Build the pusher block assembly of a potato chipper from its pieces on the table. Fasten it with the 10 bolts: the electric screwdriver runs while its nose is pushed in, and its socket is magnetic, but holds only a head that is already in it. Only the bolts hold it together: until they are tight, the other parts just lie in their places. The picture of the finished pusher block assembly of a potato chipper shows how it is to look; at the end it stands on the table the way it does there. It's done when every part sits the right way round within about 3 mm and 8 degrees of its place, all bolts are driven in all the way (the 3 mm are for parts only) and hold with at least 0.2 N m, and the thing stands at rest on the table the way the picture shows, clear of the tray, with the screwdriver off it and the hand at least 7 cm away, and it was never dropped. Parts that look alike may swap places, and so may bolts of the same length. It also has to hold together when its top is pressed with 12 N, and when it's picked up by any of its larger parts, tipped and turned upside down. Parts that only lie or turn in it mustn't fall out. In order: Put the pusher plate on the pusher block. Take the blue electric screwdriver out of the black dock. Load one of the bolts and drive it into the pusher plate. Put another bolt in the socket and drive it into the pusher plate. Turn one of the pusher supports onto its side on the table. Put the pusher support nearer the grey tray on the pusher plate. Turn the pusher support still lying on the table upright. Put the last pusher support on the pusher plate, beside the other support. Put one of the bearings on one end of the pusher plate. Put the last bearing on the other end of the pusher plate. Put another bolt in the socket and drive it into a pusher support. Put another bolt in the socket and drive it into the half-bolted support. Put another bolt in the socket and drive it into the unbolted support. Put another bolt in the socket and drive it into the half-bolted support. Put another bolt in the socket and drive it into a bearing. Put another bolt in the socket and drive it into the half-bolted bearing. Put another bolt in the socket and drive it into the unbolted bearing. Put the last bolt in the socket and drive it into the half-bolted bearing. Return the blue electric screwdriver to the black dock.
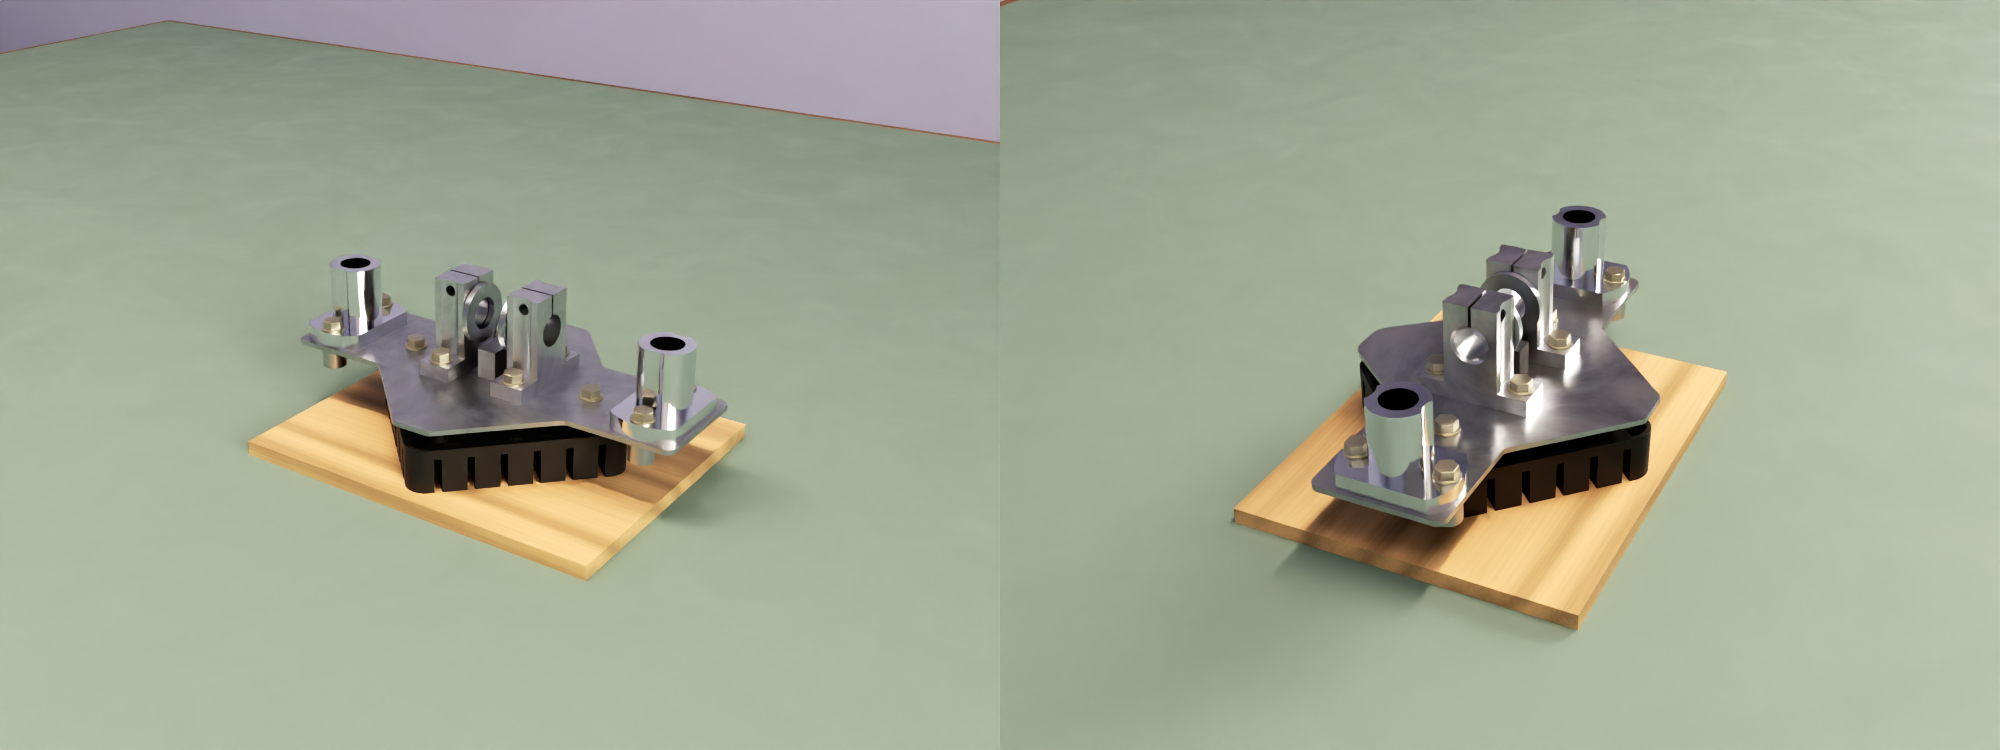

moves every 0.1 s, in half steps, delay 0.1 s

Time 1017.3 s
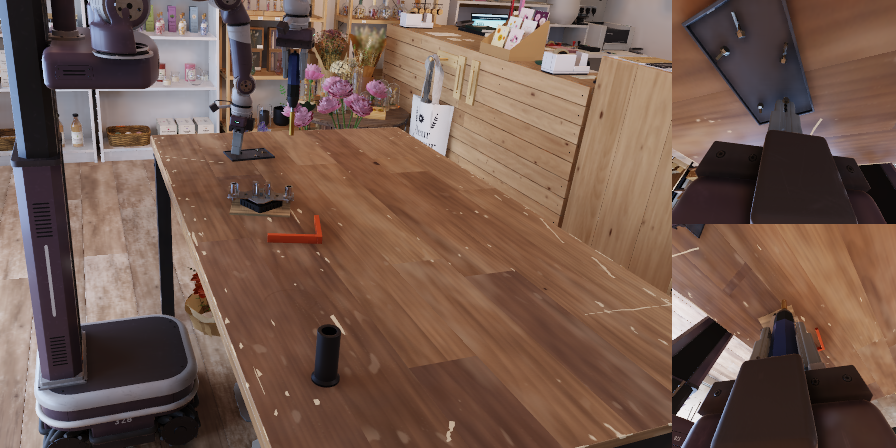C524 R478586682501600502599500484034e431489647 L429663749490599500493499400003e419538740

L500466497492500497500
L503466500497500489500
L507468504511498472500
L507470504524498459500
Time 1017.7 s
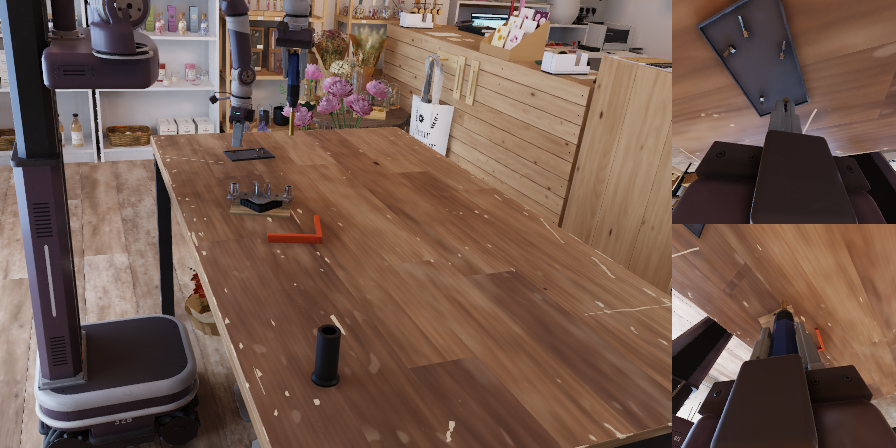C524 R478586682500600502599500484034e431489647 L430656749496600497493497400003e418530742

L510470504530500453500
L513472496526502458500
L518476482514502469500
L528484458507502473500
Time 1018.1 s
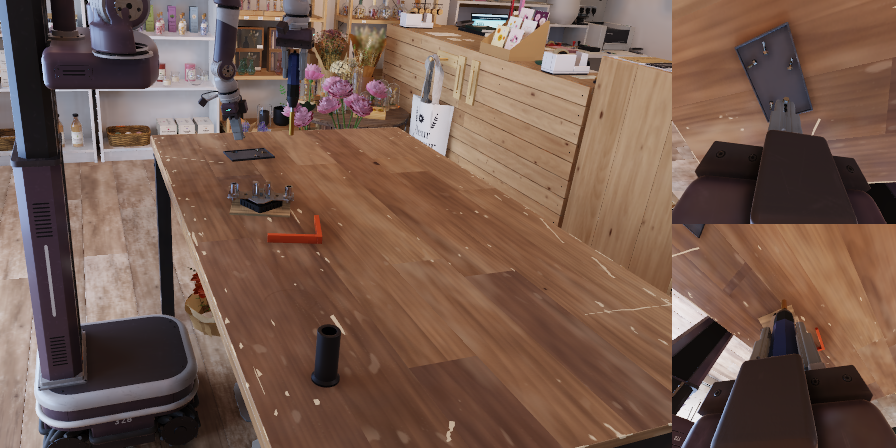C524 R477586682501600502599500484034e431489647 L433651750526595516495518402003e417526739

L547486434506504469500
L557486415503506460500
L560486404500508455500
L558486400497510452500
